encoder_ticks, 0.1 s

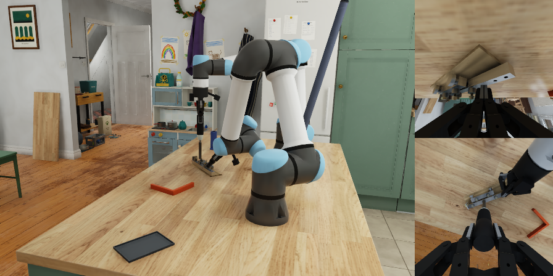R joints 31 7 95 102 90 9, 453 -34 262, 1 -1 -100, -37 93 -1, 33. L joints 48 24 136 191 118 38, 380 33 52, 65 -2 -76, 3 100 0, 0. Camera -58 1540 522, 28 -94 -21, -96 -29 1
2396,2127,3133,3212,3076,2148,33,2593,2319,3597,4218,3389,2485,0

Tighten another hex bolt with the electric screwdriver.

2407,2111,3144,3208,3076,2152,23,2593,2321,3596,4216,3388,2484,0
